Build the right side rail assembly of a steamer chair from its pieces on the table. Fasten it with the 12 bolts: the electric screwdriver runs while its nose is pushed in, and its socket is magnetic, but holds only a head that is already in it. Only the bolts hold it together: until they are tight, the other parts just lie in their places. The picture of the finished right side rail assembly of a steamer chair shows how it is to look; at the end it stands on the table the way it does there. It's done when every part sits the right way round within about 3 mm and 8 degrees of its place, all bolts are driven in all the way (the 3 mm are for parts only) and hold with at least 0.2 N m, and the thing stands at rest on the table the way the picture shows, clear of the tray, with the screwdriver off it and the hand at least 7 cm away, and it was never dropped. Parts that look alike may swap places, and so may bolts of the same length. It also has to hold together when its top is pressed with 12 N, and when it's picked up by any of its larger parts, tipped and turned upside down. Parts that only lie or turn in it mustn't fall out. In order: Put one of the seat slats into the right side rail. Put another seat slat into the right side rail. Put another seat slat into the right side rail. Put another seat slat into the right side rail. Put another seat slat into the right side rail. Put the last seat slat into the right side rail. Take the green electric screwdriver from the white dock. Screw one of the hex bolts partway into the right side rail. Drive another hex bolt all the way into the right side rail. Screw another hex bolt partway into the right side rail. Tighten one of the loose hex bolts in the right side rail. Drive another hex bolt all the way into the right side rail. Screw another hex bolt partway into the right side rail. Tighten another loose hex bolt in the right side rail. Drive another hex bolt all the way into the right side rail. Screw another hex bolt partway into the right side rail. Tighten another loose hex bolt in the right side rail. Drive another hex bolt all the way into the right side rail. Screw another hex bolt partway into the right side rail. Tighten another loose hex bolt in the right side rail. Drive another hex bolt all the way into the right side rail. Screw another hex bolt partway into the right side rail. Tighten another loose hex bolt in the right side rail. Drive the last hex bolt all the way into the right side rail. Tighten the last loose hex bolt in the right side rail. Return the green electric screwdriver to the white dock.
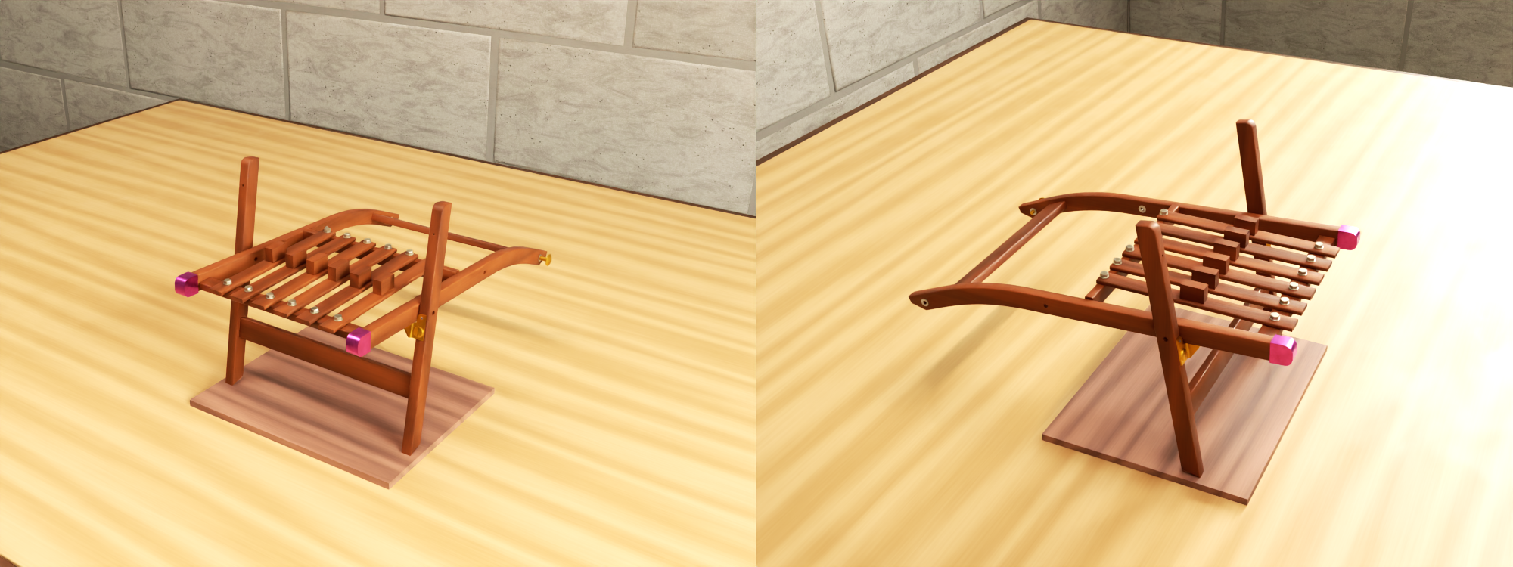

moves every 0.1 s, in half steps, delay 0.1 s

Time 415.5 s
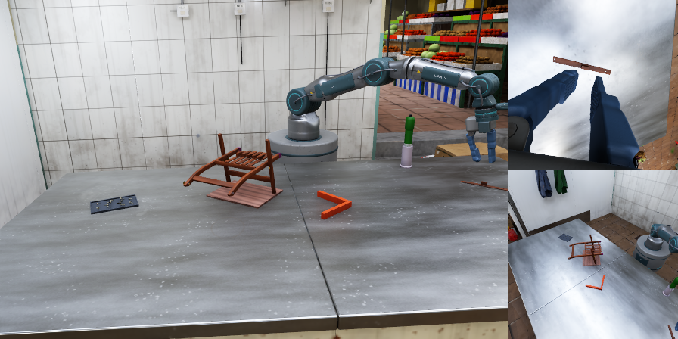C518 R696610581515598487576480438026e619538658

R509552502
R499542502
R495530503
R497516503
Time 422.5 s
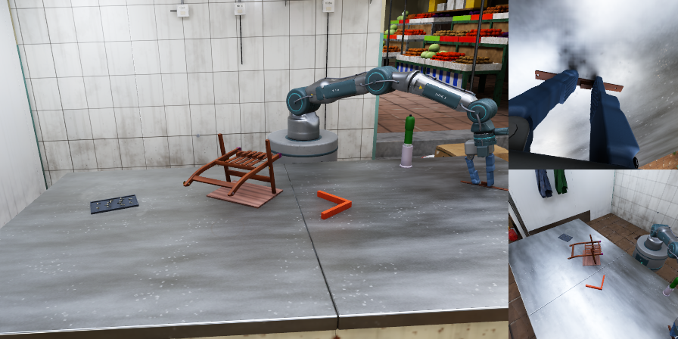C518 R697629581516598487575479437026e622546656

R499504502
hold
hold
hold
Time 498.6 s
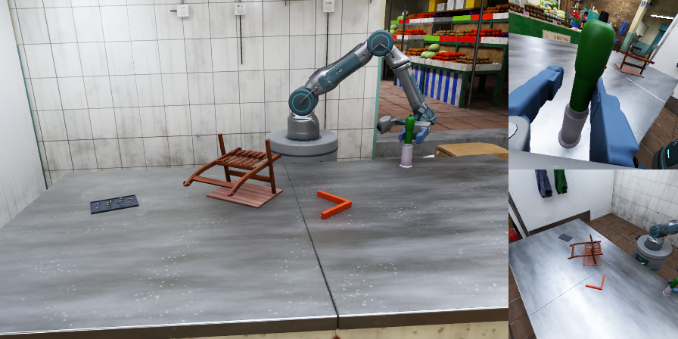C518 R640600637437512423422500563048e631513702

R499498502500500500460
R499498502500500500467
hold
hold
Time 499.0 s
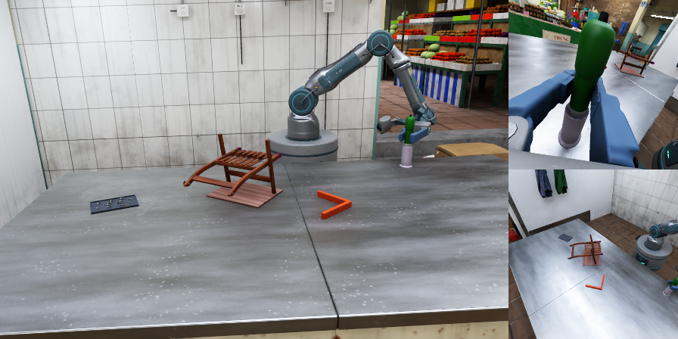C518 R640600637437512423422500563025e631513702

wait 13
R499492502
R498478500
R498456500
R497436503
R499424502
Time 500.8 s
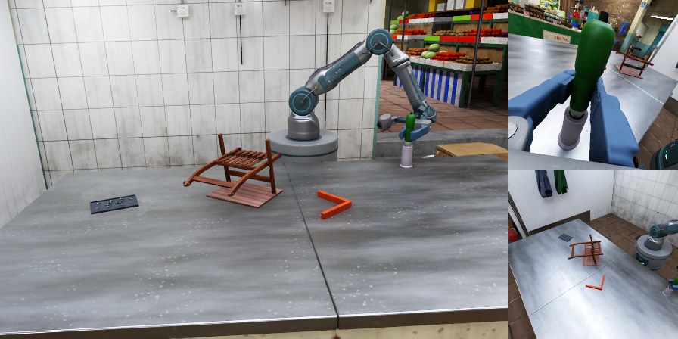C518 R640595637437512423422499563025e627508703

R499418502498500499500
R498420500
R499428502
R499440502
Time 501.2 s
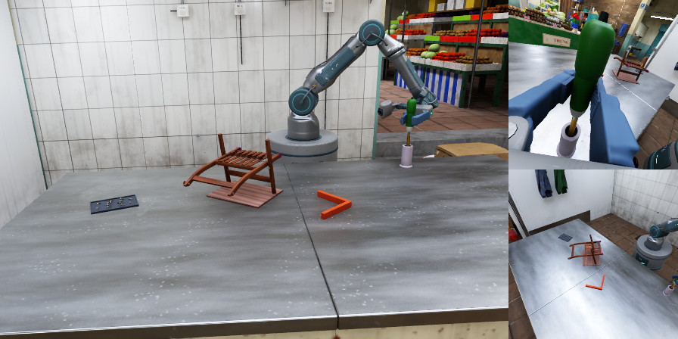C518 R640580637438512423422500563025e619500706

R499454502
R498466500
R499480502
hold
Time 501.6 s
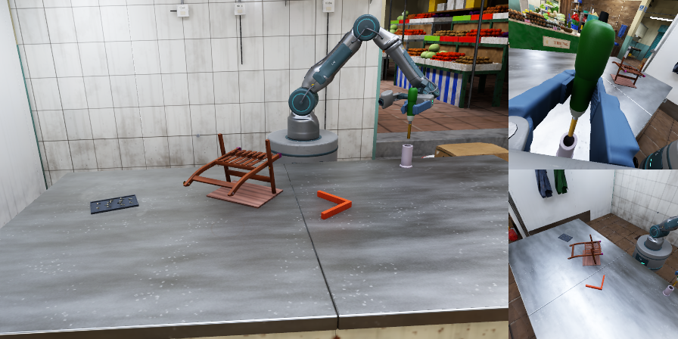C518 R640572637438512423422500563025e616497707

hold
hold
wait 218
B500499500
B500494500
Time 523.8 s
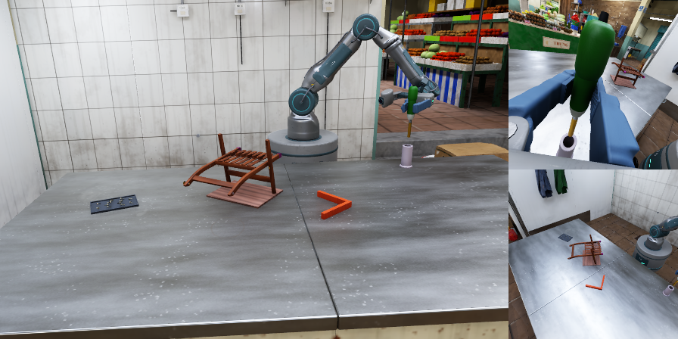C518 R640571637438512423422500563025e616497707

B500487500
R494496501 B500479500
B500472500
B499465500
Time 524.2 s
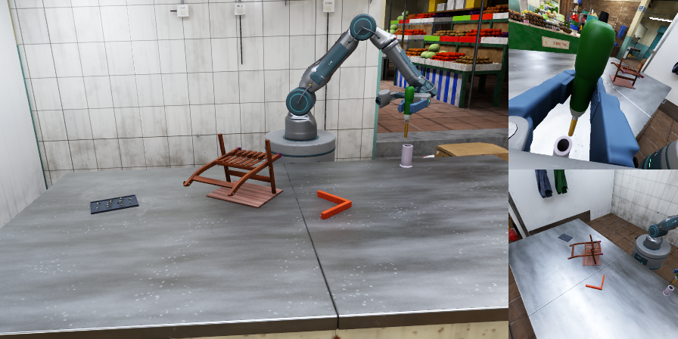C518 R634571636437512423422500563025e608497706

B499458500
B500451500
B500445500
B500440500
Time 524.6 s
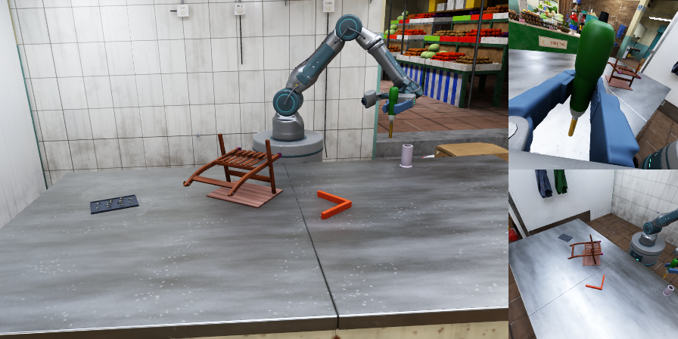C518 R619571636437511423422500563025e595497706

B499435500
B499431500
B499428500
B500426500
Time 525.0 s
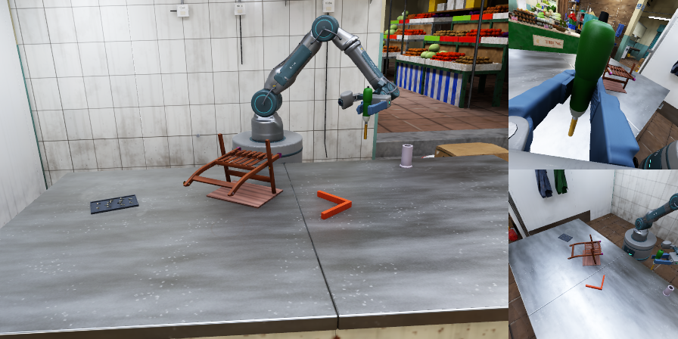C518 R589571635437512423422500563025e562497705

B500424500
B499422500
B499422500
B499422500
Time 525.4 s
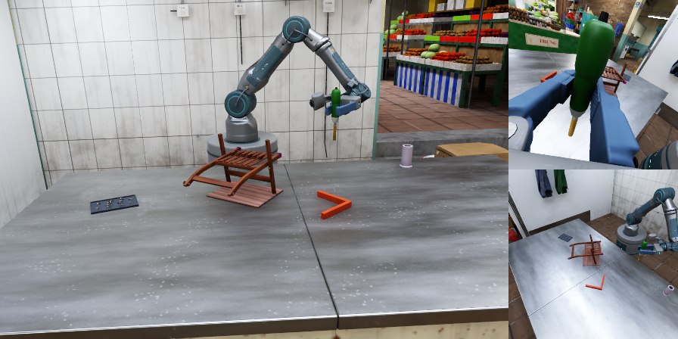C518 R563571634438512423422500563025e539497704

B500424500
B499426500
B499429500
B499432500
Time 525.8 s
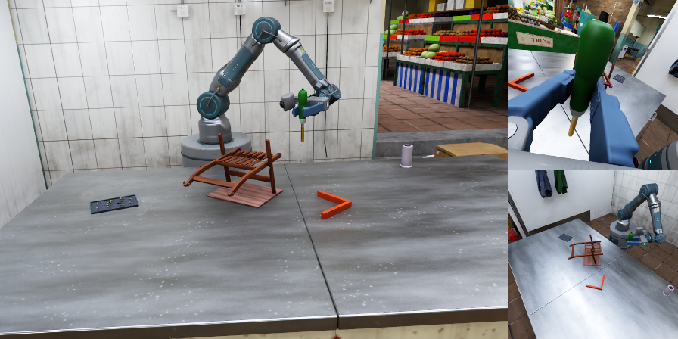C518 R528571633438512423422500563025e501497703

B500436500
B500441500
B500446500
B500452500
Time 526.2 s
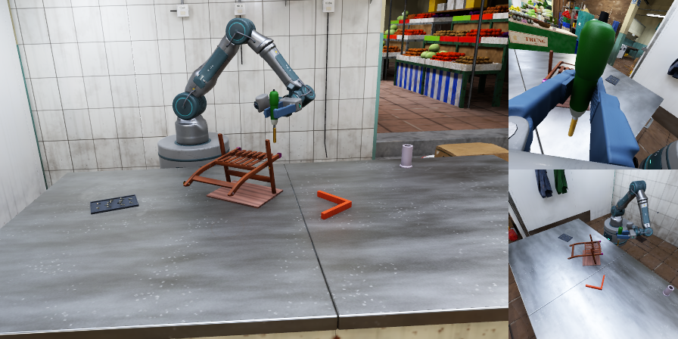C518 R505571632438512423422500563025e482497702

B500459500
B499466500
B499473500
B500481500
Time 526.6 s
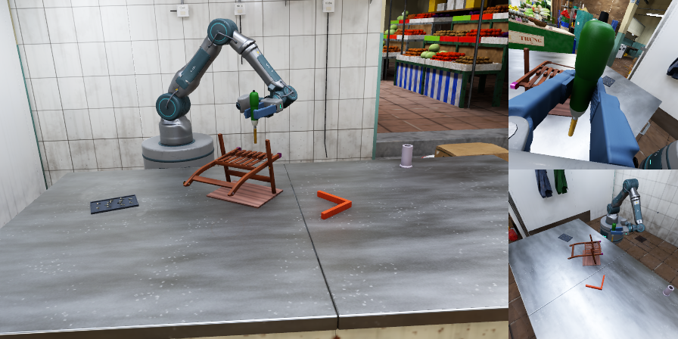C518 R488571631438512423422500563025e464497701

B500489500
hold
hold
hold
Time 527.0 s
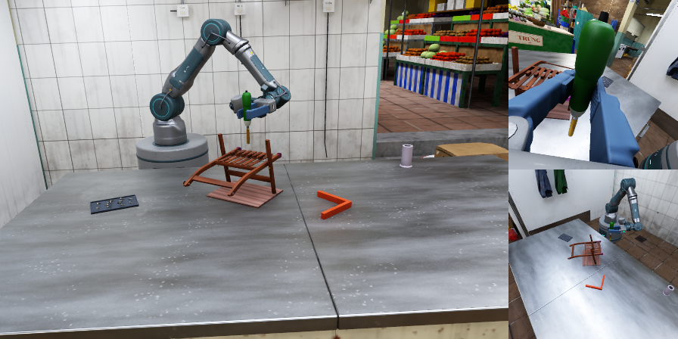C518 R483571631438512423422500563025e459497701

hold
hold
hold
hold
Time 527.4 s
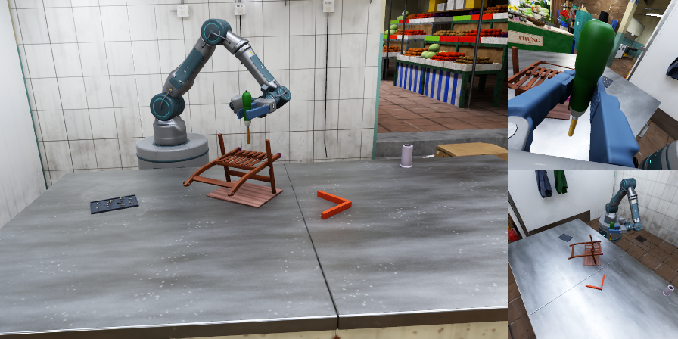C518 R483571631438512423422500563025e459497701

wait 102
R496496501
R484498493503504497500
R469502483507510496500
R445506468513518495500
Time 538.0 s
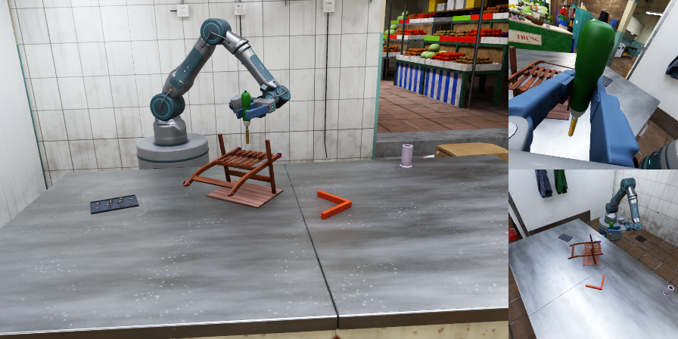C518 R480572630435514425424500565025e458496700

R428508455517524492500
R412508451518526490500
R409510452518526488500
R405510454518524488500
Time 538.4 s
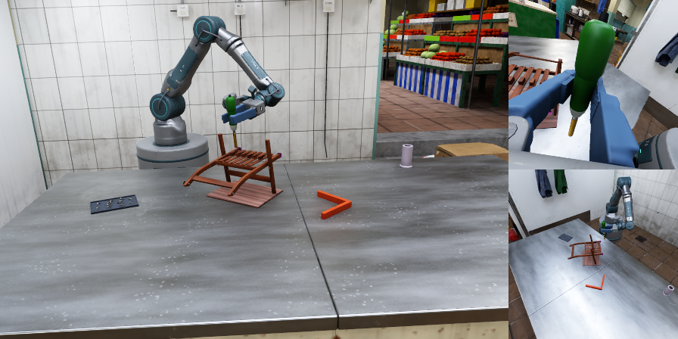C518 R464574620425527440436495577025e450493692

R405512454516524488500
R403512455515524486500
R406512456513524487500
R404512459513524485500
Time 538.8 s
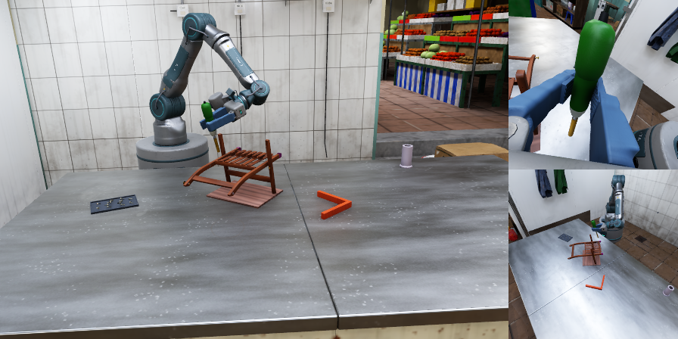C518 R445578610419540457450491586025e441491684

R402514459510522483500
R401514462510522483500
R401516464510522483500
R403516463508522482500
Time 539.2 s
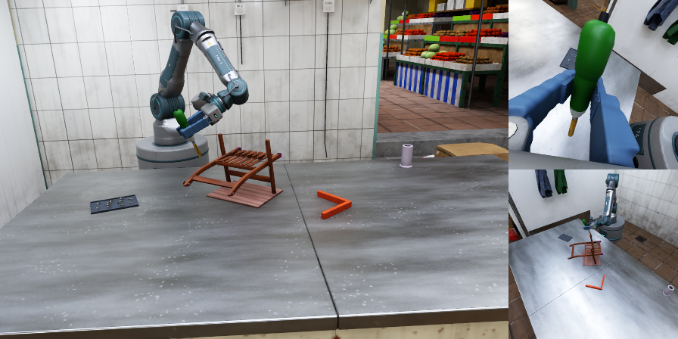C518 R425581602419552474463488592025e431489677

R402518466506522482500
R402518468506522482500
R402520468506522480500
R402522469503524479500
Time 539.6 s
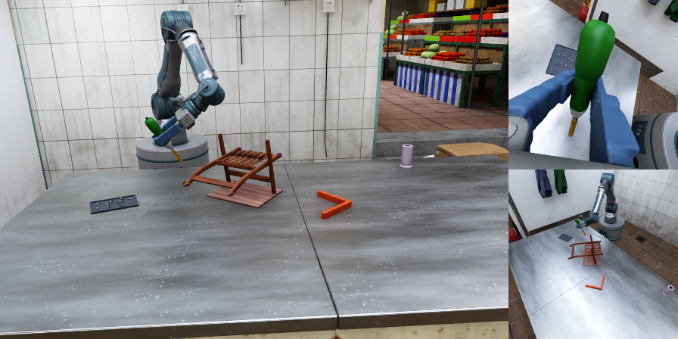C518 R405586594423563490477487596025e421490671

R401522472501524479500
R401524474499524480500
R403526473499524478500
R406528475497524478500
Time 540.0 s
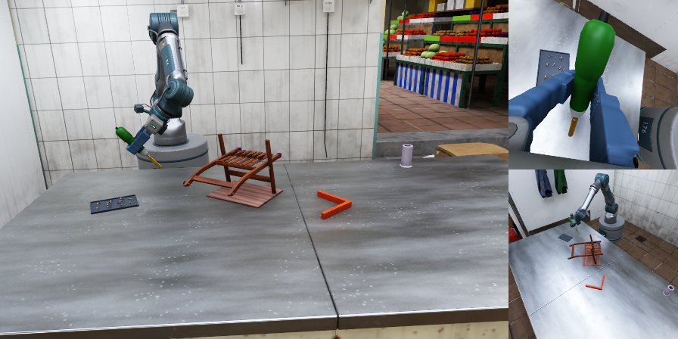C518 R385592589433574504493488599025e410492664

R406530477496526476500
R409536480493526477500
R411540482491528478500
R420544484489528478500
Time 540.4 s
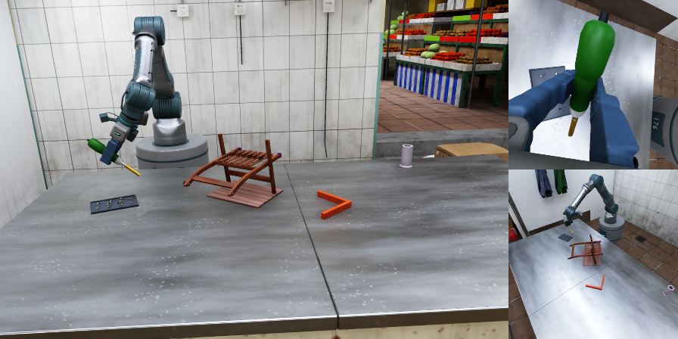C518 R368599584446583512508491599025e401494659

R430546483487528478500
R450548489485526481500
R470546493486522483500
R491542498489518488500
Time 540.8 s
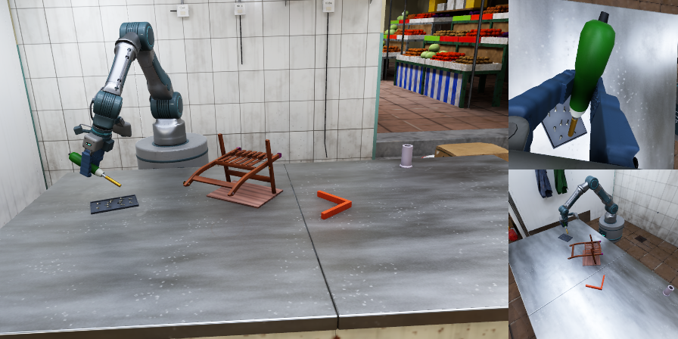C518 R356609581462591513526497596025e390499653

R507538503492514492500
R515532503495508495500
R515524501
R510510498
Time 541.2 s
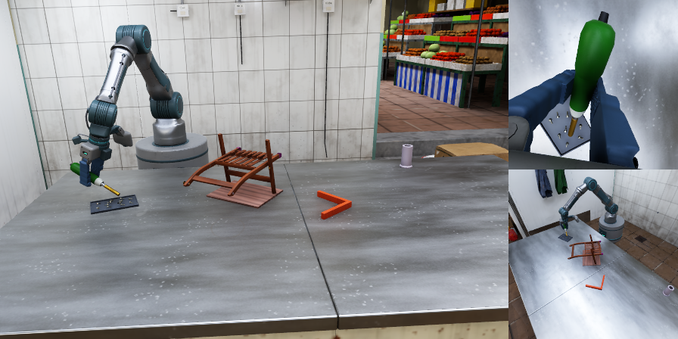C518 R356618581468594512534500594025e387502651

hold
hold
hold
R502496501
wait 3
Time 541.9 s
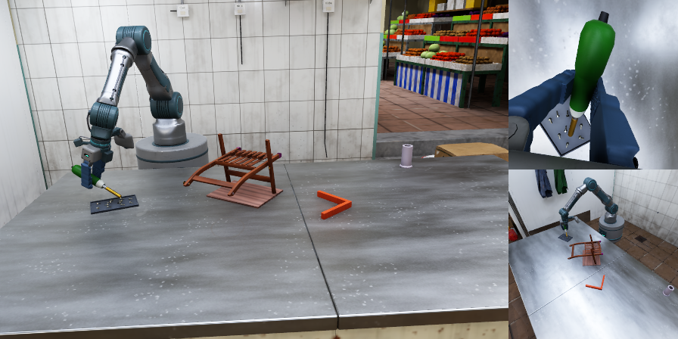C518 R357618581468594512534500594025e388502650

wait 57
R508496500
R518498496
R527498494
R531500491498500500500
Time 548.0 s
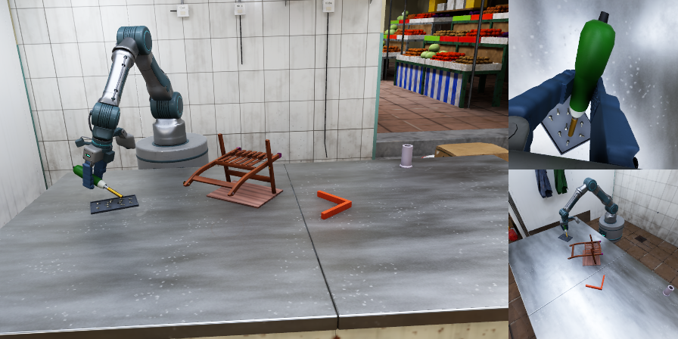C518 R359619580468594512534500594025e388502650

R525504494
R519510495
R512510497
R506508499
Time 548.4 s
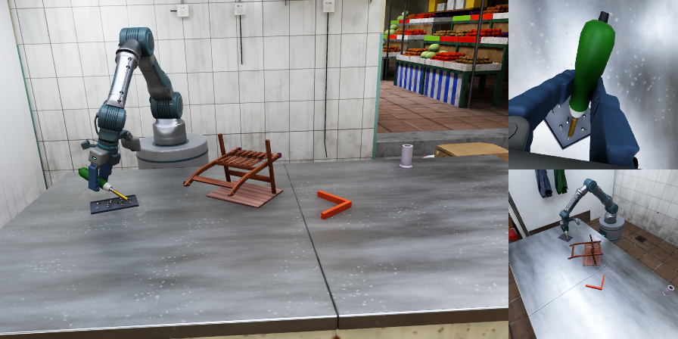C518 R364621578468594511534500594025e391504648

hold
hold
R500496502
hold
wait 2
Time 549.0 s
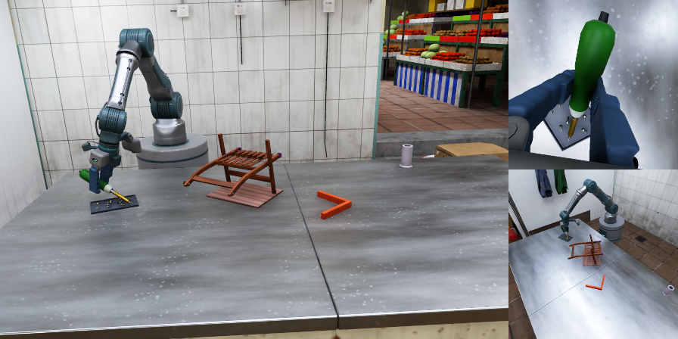C518 R364622578468594511534500594025e391504648

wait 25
R502498501
hold
hold
hold
hold
hold
R500496502500498502500
hold
hold
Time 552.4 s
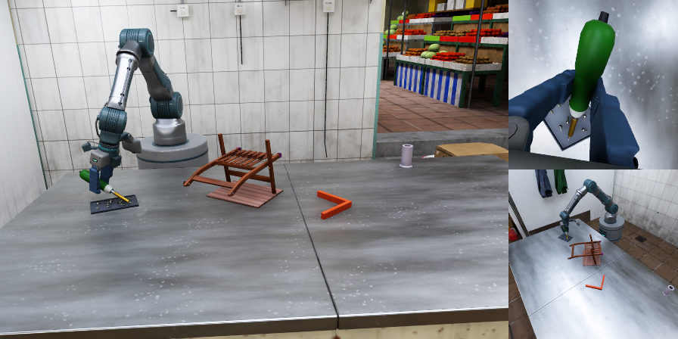C518 R364622578468594511533500594025e391504647

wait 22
R502498501
R504498501
R506498501
hold
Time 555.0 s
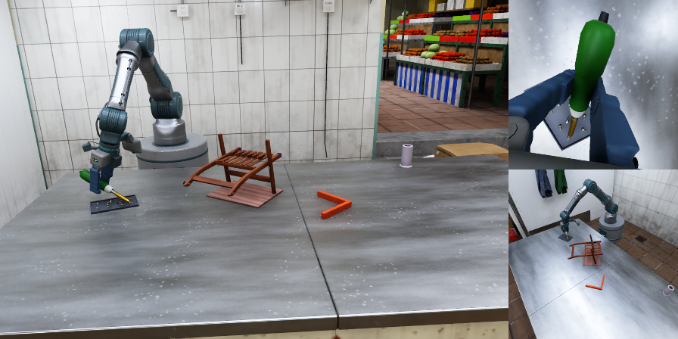C518 R364622578468594511533500594025e391504647

R504498499
R504498499
hold
R502496500
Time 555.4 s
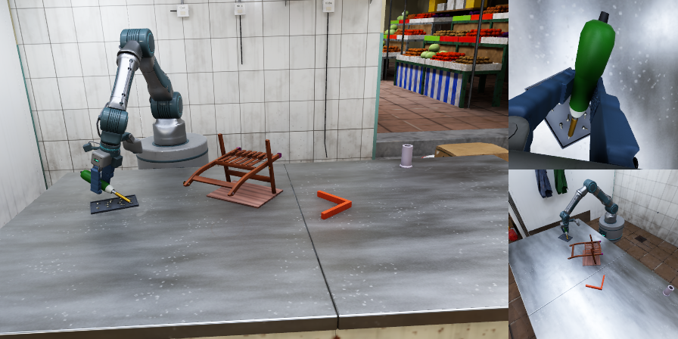C518 R365622578468594511533500594025e392505647

R502496500
R504498499
R502498500
R506498501500504502500
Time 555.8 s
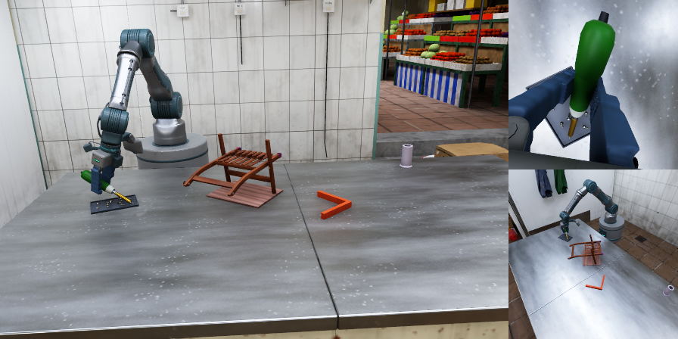C518 R366622577468594511533500594025e392505647

R511496502500506502500
R515496501500506502500
R514496499500504502500
R514498499500504502500
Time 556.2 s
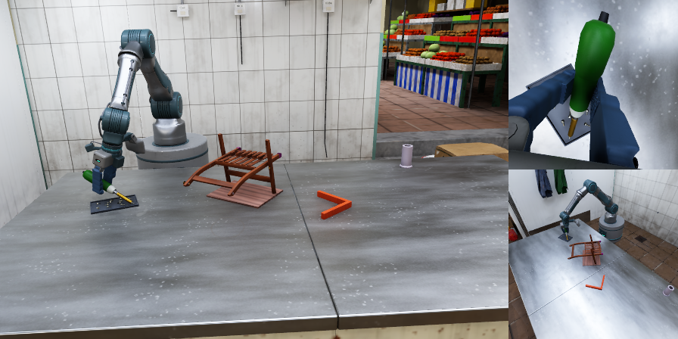C518 R368622577468594512536500593025e393505646

R515498503500508502500
R517498510500516502500
R519498520500524502500
R517498521500522502500
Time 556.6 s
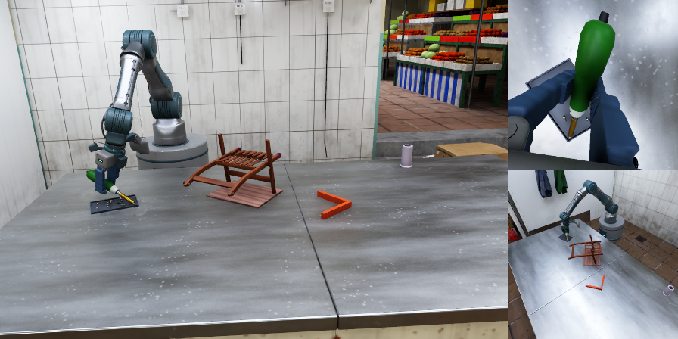C518 R371622577469594513542501591025e394506646

R511498512
hold
hold
hold
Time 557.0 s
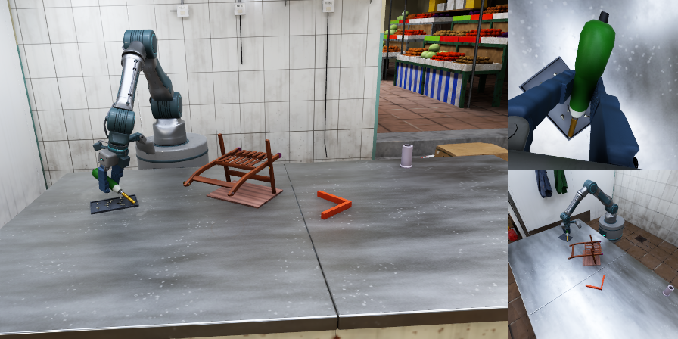C518 R373622579471594516550501586025e394505646

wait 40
R503496503500502502500
R503496505500504502500
R503496503
R502496501
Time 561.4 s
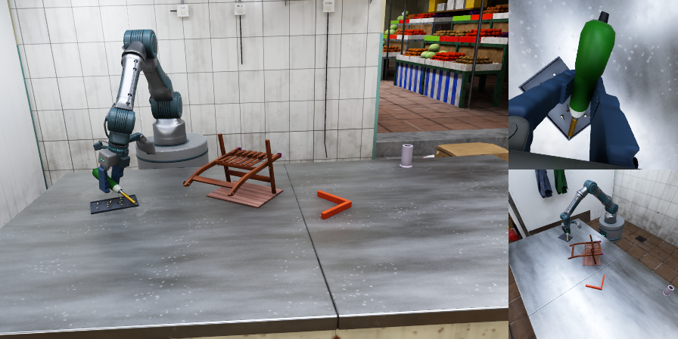C518 R373622580471594517552501586025e395505646

R504496499
hold
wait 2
R500498502
R496498501499498502500
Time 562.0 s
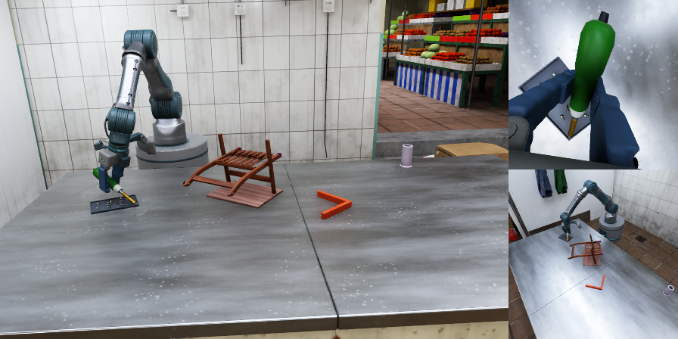C518 R373622580470594517552501585025e395506646

R496498499491494506500
R496498499484490512500
R496500499479488515500
R498498499482490512500
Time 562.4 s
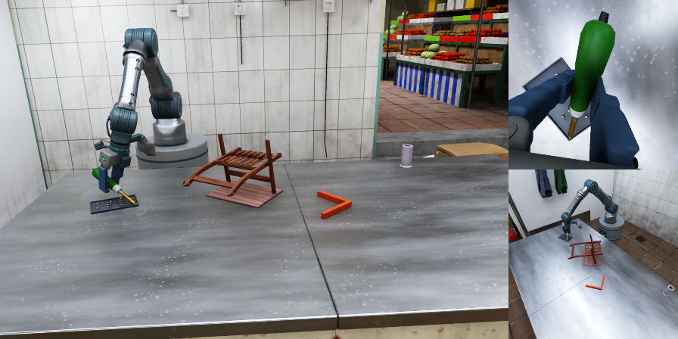C518 R373622579465593508547510587025e396502649

R500498498489494507500
R501496498
R502496500
R504496499
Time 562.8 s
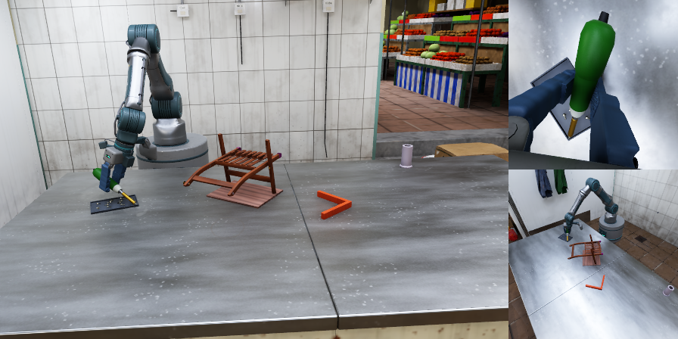C518 R372623579461592501544518588025e397501651

hold
R502496501
hold
hold
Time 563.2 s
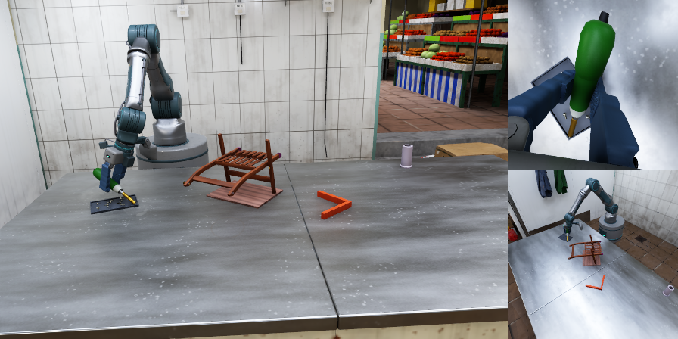C518 R373623578462592501544518588025e397501651

R499496504
R495496503499498502500
R494498501492494508500
R494498499482490512500
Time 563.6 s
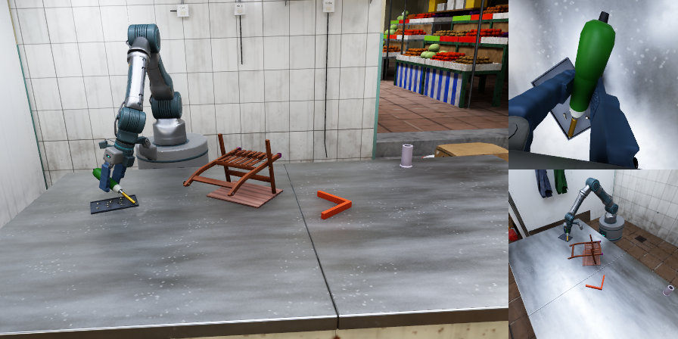C518 R372623578460592498542520588025e397500651

R498498499478488513500
R497498497482490512500
R501496498490494509500
hold
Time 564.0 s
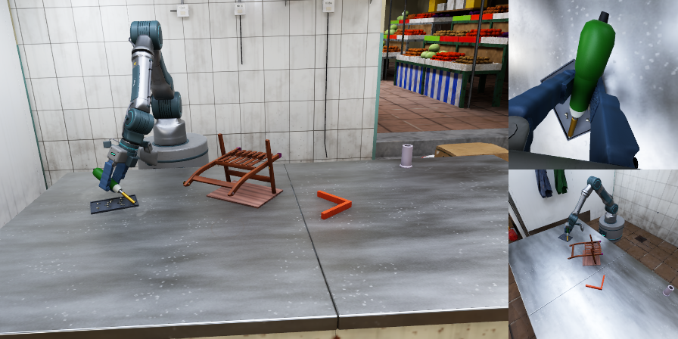C518 R371623578454587484534534588025e399498654

R502496501
R502496500
hold
hold
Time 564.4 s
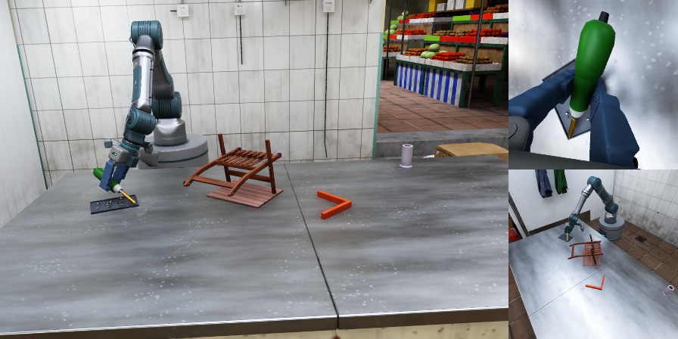C518 R372623577454587484534534588025e399498654

R502498501
hold
hold
hold
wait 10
